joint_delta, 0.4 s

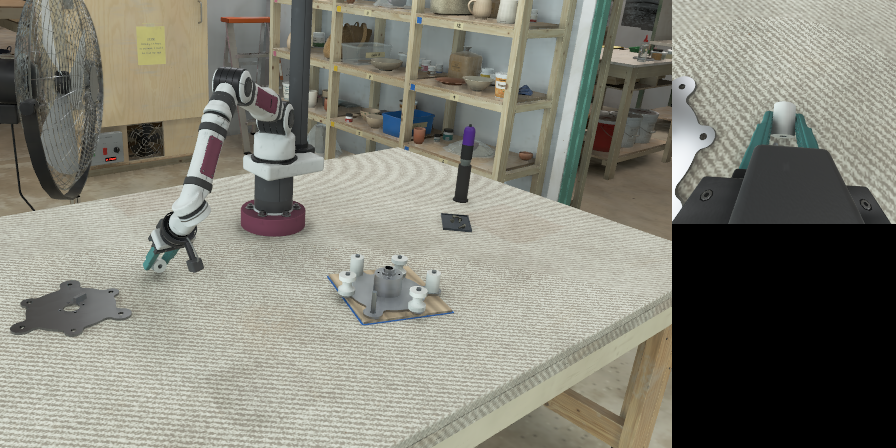R joints 53 61 81 -60 84 124, 117 -384 793, -68 -1 -73, -1 100 -1, 29. Camera 1332 -920 1419, -70 60 -37, 63 77 6

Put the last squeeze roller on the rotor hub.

R462421551578396503491
